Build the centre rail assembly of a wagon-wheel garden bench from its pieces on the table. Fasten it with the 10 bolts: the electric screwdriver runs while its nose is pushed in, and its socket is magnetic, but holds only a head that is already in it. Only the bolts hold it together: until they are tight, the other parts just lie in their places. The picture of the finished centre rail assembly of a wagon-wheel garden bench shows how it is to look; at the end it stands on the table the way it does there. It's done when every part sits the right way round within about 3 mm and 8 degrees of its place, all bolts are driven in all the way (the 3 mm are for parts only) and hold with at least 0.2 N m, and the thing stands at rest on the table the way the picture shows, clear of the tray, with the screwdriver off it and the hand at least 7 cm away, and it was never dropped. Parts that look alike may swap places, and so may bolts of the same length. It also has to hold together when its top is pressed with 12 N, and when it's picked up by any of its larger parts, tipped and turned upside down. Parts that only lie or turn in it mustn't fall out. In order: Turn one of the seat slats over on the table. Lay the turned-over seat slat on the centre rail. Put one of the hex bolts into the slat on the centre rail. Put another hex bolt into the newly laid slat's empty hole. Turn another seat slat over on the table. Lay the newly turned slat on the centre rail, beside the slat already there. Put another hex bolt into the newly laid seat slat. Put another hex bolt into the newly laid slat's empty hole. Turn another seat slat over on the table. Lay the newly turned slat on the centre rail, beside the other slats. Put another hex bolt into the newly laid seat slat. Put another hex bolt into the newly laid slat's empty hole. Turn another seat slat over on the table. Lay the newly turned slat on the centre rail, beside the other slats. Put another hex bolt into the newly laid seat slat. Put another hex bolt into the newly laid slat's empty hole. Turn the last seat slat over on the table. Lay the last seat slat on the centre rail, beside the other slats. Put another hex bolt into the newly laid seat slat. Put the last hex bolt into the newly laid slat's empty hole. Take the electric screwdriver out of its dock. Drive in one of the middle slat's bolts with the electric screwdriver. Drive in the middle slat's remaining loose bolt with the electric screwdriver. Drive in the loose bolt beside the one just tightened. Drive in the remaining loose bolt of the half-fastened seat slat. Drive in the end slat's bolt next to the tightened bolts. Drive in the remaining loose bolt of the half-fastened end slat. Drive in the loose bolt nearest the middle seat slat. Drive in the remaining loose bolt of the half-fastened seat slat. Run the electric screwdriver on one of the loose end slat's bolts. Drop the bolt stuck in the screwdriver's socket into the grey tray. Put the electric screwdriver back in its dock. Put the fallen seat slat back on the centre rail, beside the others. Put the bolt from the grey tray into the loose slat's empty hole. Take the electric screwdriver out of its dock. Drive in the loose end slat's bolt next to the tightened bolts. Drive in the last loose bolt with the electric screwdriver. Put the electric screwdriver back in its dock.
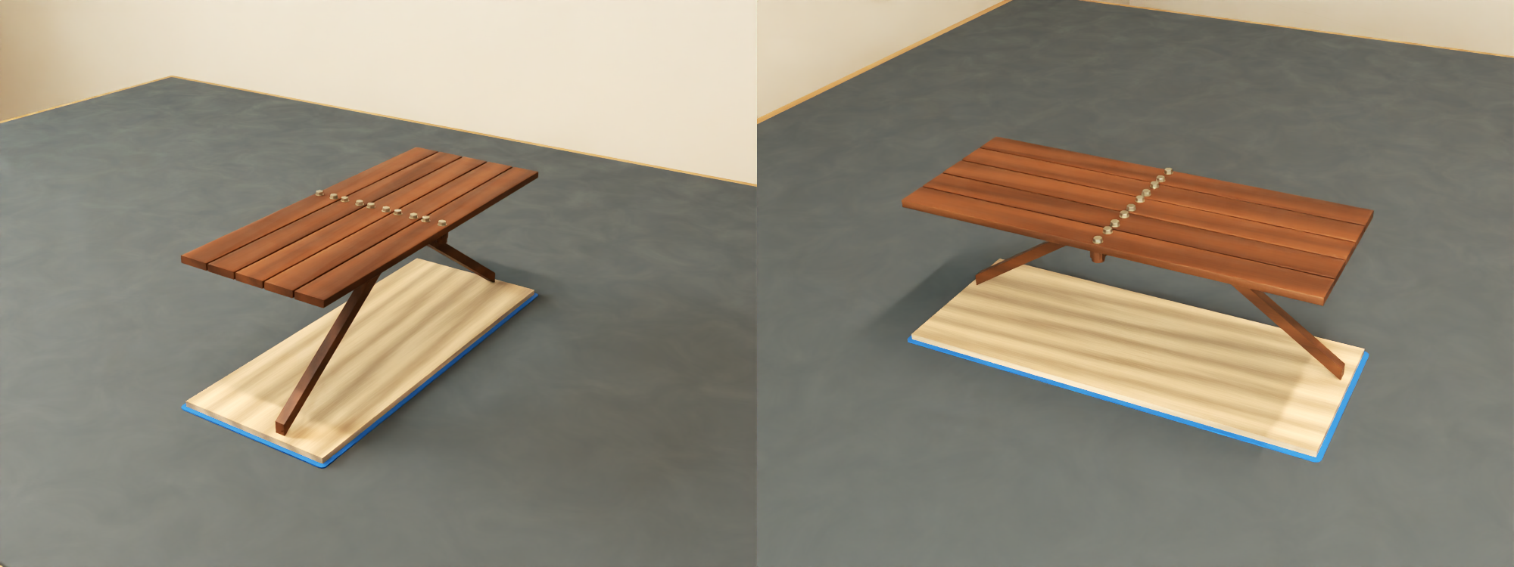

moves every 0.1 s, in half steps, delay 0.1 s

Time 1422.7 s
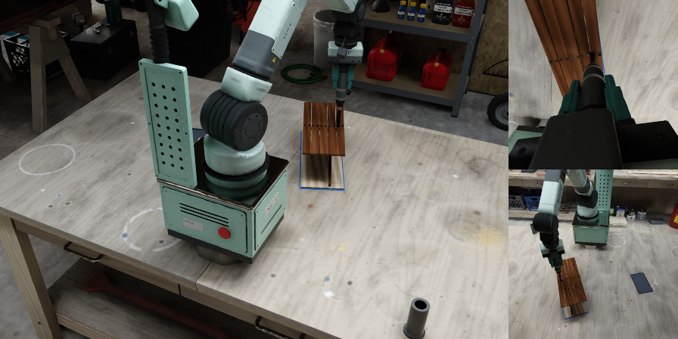C535 R560685616500600500600500493031e522582558

hold
R500500500
R498502500
R498506500
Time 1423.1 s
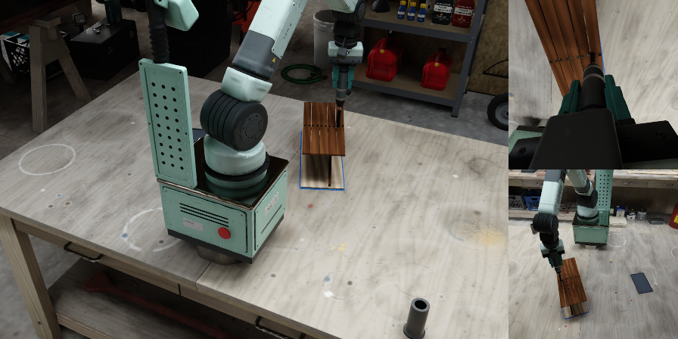C535 R561685616500600500600500493031e522582558

R498508498
R500510500
R500510500
R500510500
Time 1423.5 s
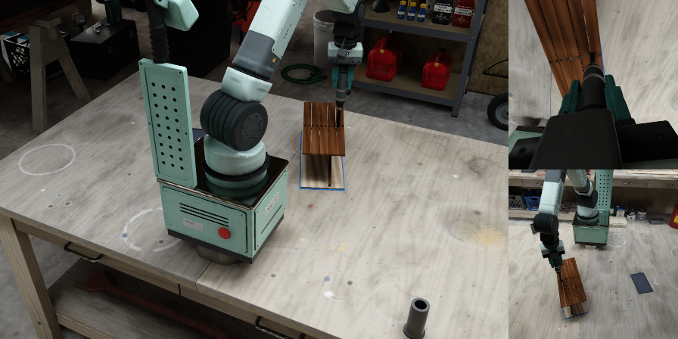C535 R561685616500600500600500494031e523582559

R500508498500502502500
hold
hold
R498508500
hold
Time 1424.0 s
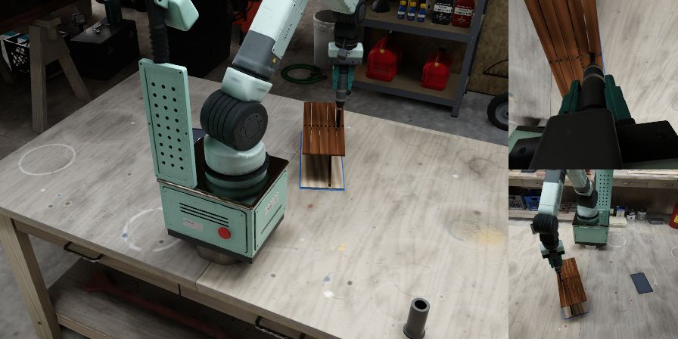C535 R561685616499600500600501493031e523582559

hold
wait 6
R500500498
R500480498
R502464500
